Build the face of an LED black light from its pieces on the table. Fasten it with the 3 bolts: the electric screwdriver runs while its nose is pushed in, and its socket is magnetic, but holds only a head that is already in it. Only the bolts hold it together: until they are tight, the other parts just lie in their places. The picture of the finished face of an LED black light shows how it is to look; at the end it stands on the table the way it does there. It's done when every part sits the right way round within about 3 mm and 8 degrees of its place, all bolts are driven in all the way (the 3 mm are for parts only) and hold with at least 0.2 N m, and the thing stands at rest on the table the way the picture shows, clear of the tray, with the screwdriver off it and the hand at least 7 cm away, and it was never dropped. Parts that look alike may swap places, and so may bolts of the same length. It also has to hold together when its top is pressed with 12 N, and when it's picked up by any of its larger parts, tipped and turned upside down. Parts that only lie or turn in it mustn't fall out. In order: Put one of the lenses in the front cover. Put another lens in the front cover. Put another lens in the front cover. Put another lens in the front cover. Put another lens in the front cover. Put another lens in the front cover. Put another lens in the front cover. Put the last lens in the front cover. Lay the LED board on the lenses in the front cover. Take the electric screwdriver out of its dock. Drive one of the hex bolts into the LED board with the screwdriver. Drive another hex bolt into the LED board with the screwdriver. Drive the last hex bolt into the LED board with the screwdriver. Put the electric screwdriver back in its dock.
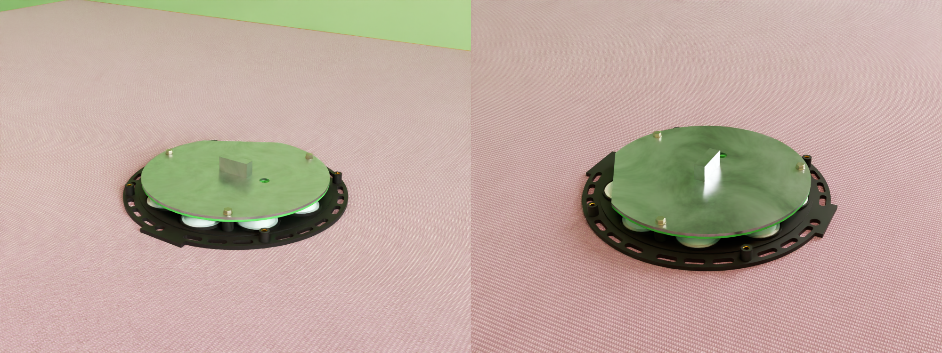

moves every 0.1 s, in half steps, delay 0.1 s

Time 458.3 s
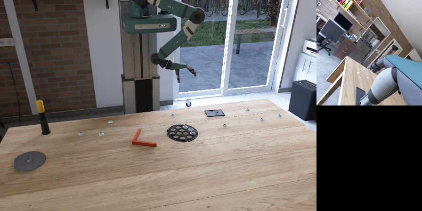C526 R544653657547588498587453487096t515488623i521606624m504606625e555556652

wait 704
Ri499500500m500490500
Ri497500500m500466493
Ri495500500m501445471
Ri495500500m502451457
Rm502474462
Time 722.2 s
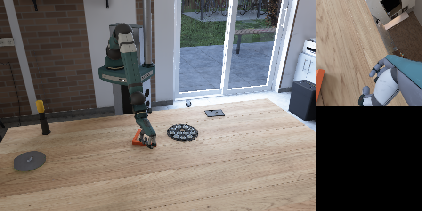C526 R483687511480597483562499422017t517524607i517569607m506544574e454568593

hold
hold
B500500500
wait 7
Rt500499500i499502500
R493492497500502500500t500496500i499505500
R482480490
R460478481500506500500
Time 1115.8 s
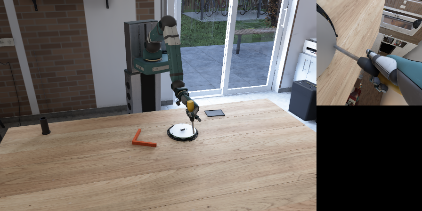C526 R535670547469546417592493462000t565596579i522531571m504529568e511565636

R469510511495514472500
R473510508497510475500
R480506507499508482500
R487500505498504490500
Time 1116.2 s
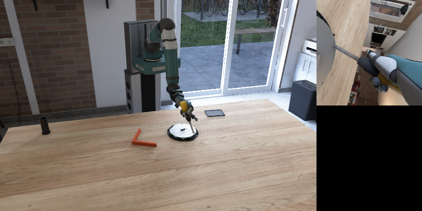C526 R529672549471549418586475454000t565596579i522531571m504529568e509568633

R490492504500502496500
R490486502501502498500
R488482503501502498500
R487484505503502499500
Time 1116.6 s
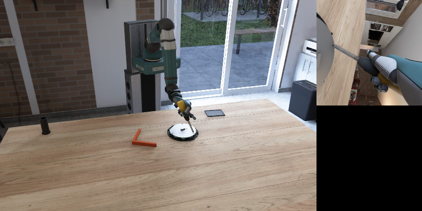C526 R527671550471549418584472453000t565596579i522531571m504529568e508567634

R492490503
hold
R500500500500500500500
hold
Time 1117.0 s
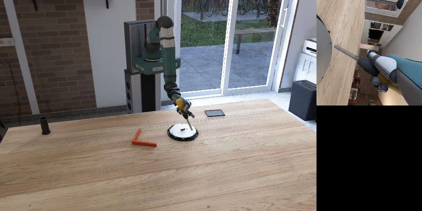C526 R526669551470550419583472452000t565596579i522531571m504529568e507564635

hold
R500498500
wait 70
R500488500
R501470498
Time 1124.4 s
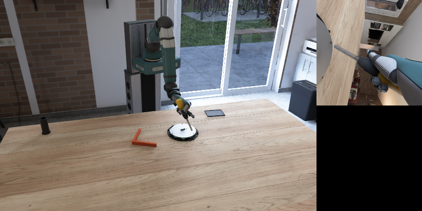C526 R525669550470550419583472452000t565596579i522531571m504529568e507564635

R493450495
R481432488502504501500
R462436477503508503500
R437454465502512505500
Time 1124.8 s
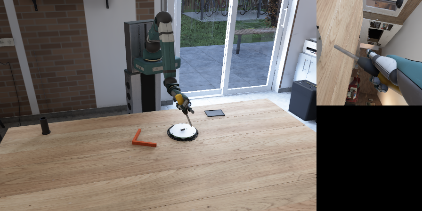C526 R524659549468550419583473451000t565596579i522531571m504529568e505557639

R420474458502514505500
R412484456502516505500
R409488459502516505500
R403488461502516505500
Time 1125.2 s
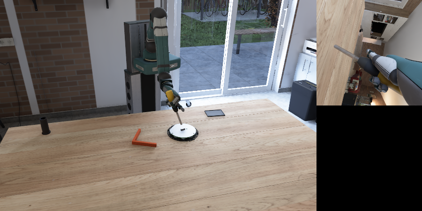C526 R505652540458549424578477442000t565596579i522531571m504529568e496554640

R402488465504516506500
R404488470504514506500
R404488475504514506500
R402490476504514506500
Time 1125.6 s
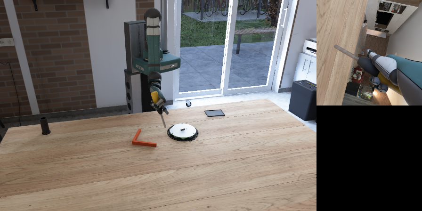C526 R487650533448549430573482434000t565596579i522531571m504529568e490555639

R399492477504514506500
R400490480503514503500
R401490482503514503500
R399490488505514504500
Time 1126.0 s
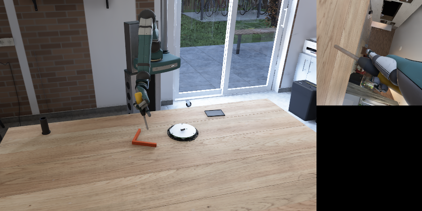C526 R462648528438548438565487425000t565596579i522531571m504529568e480557638

R396490493505514504500
R397492498505514504500
R398494500505514504500
R396492504505514504500
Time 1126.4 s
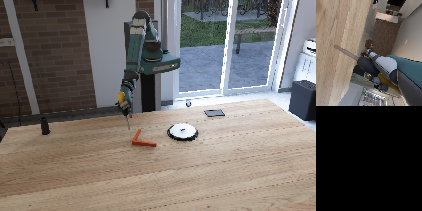C526 R443647527431547445558491419000t565596579i522531571m504529568e473558638

R396490506503514503500
R397490507503514503500
R398492509505514504500
R399490514505514504500
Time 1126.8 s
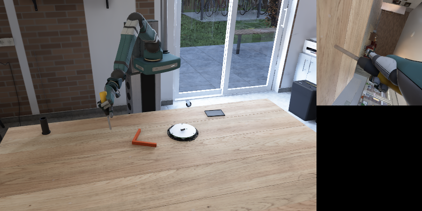C526 R417645528423546455549496413000t565596579i522531571m504529568e463561639

R401490519505514504500
R404490522506512502500
R403490524506514502500
R402488526506514502500
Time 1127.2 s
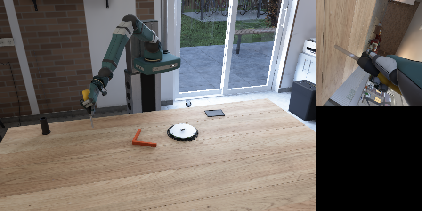C526 R398644532419545463541500409000t565596579i522531571m504529568e457563640

R401486528506512502500
R404486533504512502500
R404486538504514502500
R402488537506512502500
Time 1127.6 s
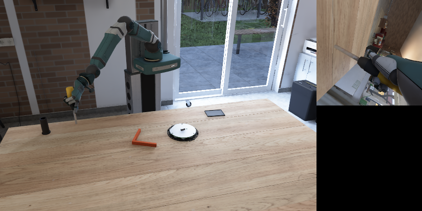C526 R377641538415545473532504405000t565596579i522531571m504529568e449566642

R401492539506512502500
R403496544504512502500
R404496548504512502500
R407492550506512502500
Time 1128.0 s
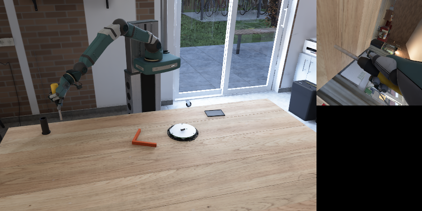C526 R353640548412544484522508403000t565596579i522531571m504529568e439571646

R408490553506512502500
R409488555504512502500
R416498556504512500500
R426510551504510500500
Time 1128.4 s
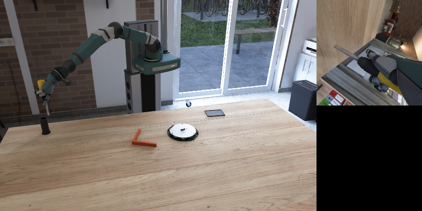C526 R333638560410543494513512402000t565596579i522531571m504529568e432576650

R447522538504508502500
R472530521
R491526507500502500500
R499512502
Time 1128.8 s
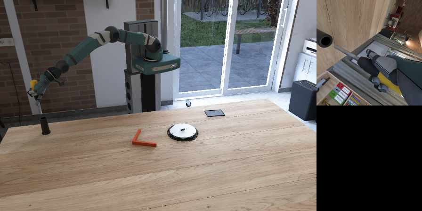C526 R323644567409542499508515401000t565596579i522531571m504529568e428582651

R502500501
hold
hold
hold
hold
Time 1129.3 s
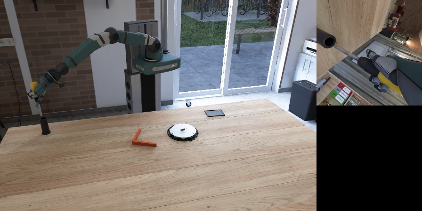C526 R323645567409542499508514401000t565596579i522531571m504529568e428583651

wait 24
R504510502
R506526502499500497500
R506540502
R504548502
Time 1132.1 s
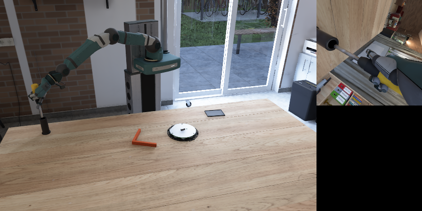C526 R323650568410543499508514401000t565596579i522531571m504529568e427585650

R504552502
R504556502
R504554502
R504554502
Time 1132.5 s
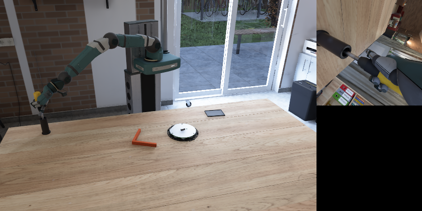C526 R324662568410543499508514401000t565596579i522531571m504529568e426592649

R502544501
R503530499
R503520499
R503516499
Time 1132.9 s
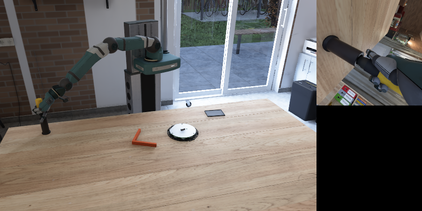C526 R324669568410543499508514401000t565596579i522531571m504529568e425597648

R503510499
hold
hold
hold
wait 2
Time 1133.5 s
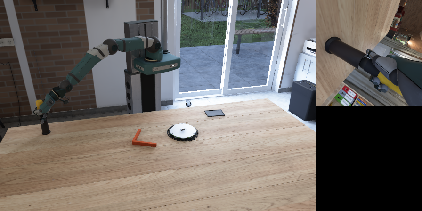C526 R324671568410543499508514401000t565596579i522532571m504529568e425599648

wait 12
Ri500501492m501504490
Ri500503498m501504497
Ri500515518m501515520
Ri500538531m501540539
Ri501544528m500550537
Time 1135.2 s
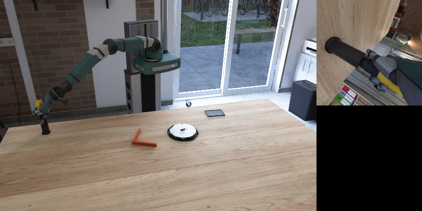C526 R324671568410543499507514401000t564596578i522534576m504532573e425599648

Ri501539515m500540520
R498502499499500502500i501517505m500520507
Ri501506501m500508502
hold
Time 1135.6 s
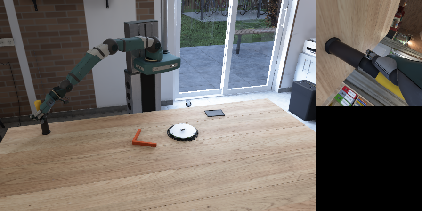C526 R324671568410543499508514401000t564596580i523581605m505581610e425599648

hold
R499500502i500499500
hold
hold
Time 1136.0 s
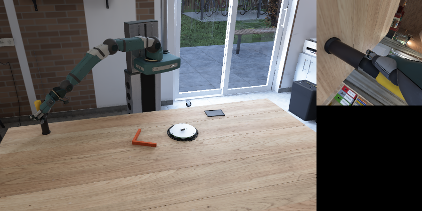C526 R324671568410543499508513401000t564596580i523581605m505584611e425599648

hold
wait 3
R503500499
R510502496502498501500
R519502491t501499501
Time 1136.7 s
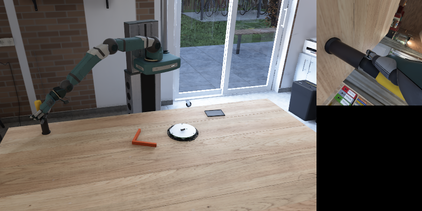C526 R324671568410543499508514401000t564596580i523580605m505584611e425598648

R524500490500496500500t501500500
R527498492
R538500492500496500500
R547500492500494500500t499500500
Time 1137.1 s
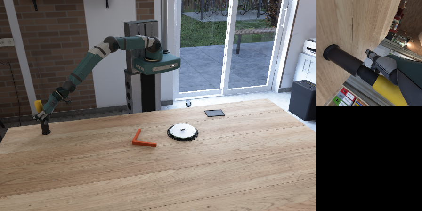C526 R331672566410543496511514402000t565596580i523580605m505584611e427594647

R559498494500494500500
R565496495500492500500
R570498495500492500500
R564502497500492500500
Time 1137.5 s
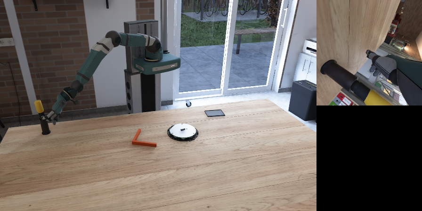C526 R345671564410542491516514402000t564596580i523580605m505584611e432584645

R555502499501494498500
R539502501501496498500
R520500500
hold
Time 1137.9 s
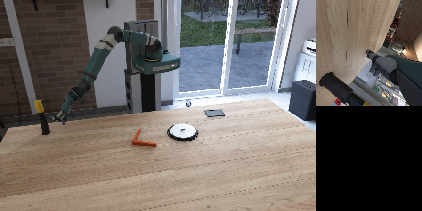C526 R354672564410543488519514403000t564595580i523580605m505584611e435580645

R500500500
hold
hold
hold
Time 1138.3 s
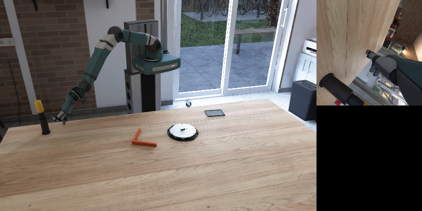C526 R354672564410543488519514403000t564595580i523580605m505584611e435580645

hold
hold
hold
hold
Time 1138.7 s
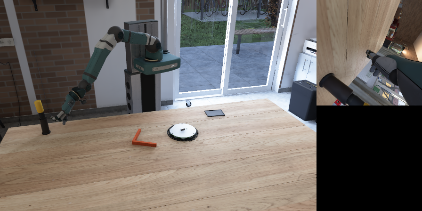C526 R354672564410543488519514403000t564595580i523580605m505584611e435580645

done
